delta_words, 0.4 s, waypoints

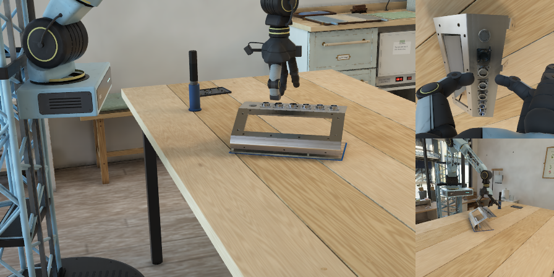R 196 441 1762, 0 100 0, 30 0 95, 41, tips 0 -33 158, 30 124 157, 0 31 160, -30 125 157. Camera 579, -1 31 95, 100 3 0

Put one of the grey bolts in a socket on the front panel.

R left 7 up 59 away 25 cw 1 close 28t500514500i500500500m500486500r500500500
